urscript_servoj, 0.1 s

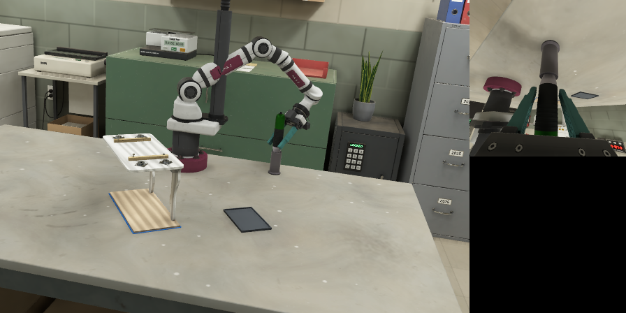R joints -113 51 82 -53 108 127, -51 330 118, 55 -45 -70, 65 76 1, 46. Camera 1778 473 669, -94 -15 -32, -19 98 9
servoj([-1.9712, 0.8828, 1.4342, -0.9325, 1.8848, 2.2097])
rq_move(108)

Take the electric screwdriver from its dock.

servoj([-1.9703, 0.8796, 1.4396, -0.9322, 1.8835, 2.2118])
